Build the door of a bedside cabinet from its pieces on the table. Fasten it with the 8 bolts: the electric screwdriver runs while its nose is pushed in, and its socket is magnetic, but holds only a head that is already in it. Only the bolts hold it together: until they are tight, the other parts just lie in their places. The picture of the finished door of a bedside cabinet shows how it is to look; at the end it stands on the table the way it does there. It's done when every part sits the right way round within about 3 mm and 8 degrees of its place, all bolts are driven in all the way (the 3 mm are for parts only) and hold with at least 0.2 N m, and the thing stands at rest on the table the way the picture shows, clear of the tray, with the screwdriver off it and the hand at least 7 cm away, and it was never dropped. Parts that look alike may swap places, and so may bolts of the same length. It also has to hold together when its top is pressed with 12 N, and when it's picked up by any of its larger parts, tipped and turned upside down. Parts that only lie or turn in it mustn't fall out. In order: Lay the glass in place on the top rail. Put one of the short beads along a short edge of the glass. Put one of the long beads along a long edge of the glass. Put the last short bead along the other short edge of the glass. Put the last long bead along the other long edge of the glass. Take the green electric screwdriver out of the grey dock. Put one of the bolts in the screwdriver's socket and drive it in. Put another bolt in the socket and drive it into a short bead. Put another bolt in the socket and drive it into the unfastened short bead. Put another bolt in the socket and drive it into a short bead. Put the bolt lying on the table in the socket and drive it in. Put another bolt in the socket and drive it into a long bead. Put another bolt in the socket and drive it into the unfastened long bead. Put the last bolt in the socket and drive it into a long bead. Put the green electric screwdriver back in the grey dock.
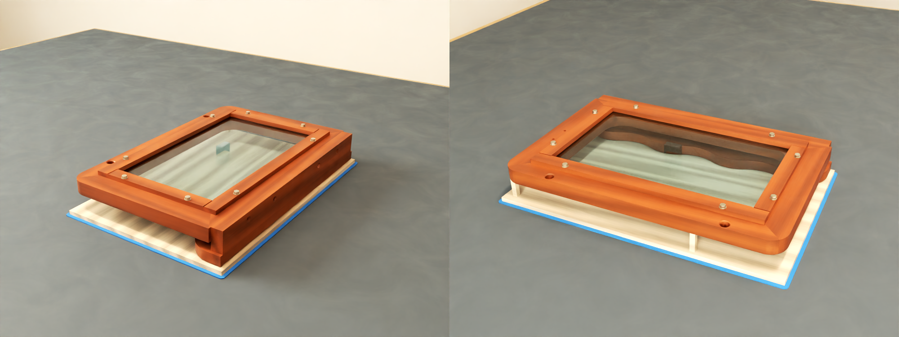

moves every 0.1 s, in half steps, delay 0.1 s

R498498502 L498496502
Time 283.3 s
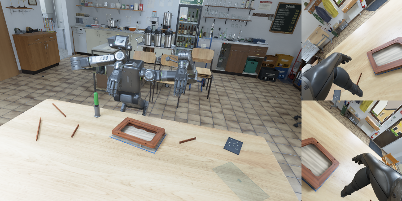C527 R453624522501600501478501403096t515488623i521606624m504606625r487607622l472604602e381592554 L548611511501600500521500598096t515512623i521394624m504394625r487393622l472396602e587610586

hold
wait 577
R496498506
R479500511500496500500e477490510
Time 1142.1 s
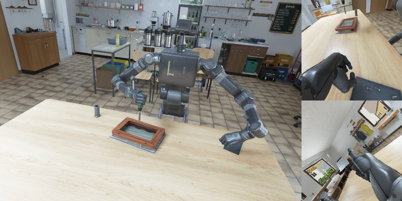C527 R508618493593493463462483409000t566595580i522543572m506538569r489536568l473537571e443638604 L637681473502594535600497503003t517466606i518440608m507457575r490460566l479461560e671622528

L585518490474514504500
L569522493480512503500t500499500i500501500e510490507
L540526497486508503500
L518524499492504501500
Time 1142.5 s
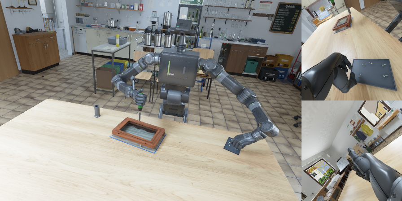C527 R509618493593493463462483409000t566595580i522543572m506538569r489536568l473537571e443638604 L652685471501598519600500495003t517466606i518440608m507457575r490460566l479461560e673620530

R498498502 L504518500
hold
hold
hold
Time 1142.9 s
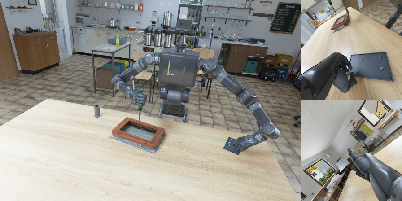C527 R508618493593493463462483409000t566595580i522543572m506538569r489536568l473537571e443638604 L654688470500599517600501494002t517466606i518441608m507457575r490460566l479461560e673621529

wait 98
Li500501500
L498504502i500501499
L498512500t500497498i500503498m500500498r500500499l500500499
L496518500t501495497i501505497m500500497r500500497l501500497
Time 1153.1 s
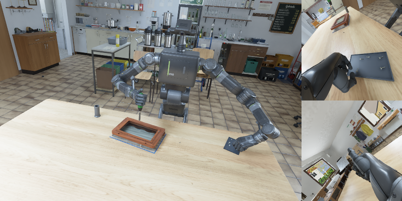C527 R508618493593493463462483409000t566595580i522543572m506538569r489536568l473537571e443638604 L654689470501599517600501494001t517465606i518442607m507457574r490460566l479461559e672622529

L496518500498500498500t501495497i501505498m500500497
L496514500i501504499m500500497r500500497l501499497
L498512500t500498500m500500497r500500497l501500497
L498508502t500498500i500502500m500500497l500500498
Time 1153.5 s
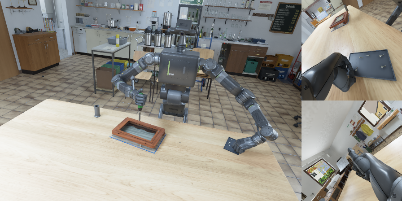C527 R508618493593493463462483409000t566595580i522543572m506538569r489536568l473537571e443638604 L653692470501599516600500494000t518460604i520447605m507457570r490460562l479461556e671623529

L500504502t500497500i500502500m500500497r500500497l500500498
L500502506i500503499m500500497r500499497l500500498
L501500514t500497499m500500497l500499498
L500500522t500497499i500504499m500500497r500499498l500499498
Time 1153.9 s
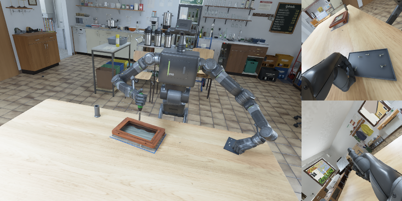C527 R508618493593493463462483409000t566595580i522543572m506538569r489536568l473537571e443638604 L653694472502599516600500494000t518459604i519448606m507457566r490459558l479460553e671623530

L500498524t500496499m500500497r500499498
L500498522m500499498l500499499
L500496522i501504498r500499499l500499499
L500498522t501495498m500499499r499499499
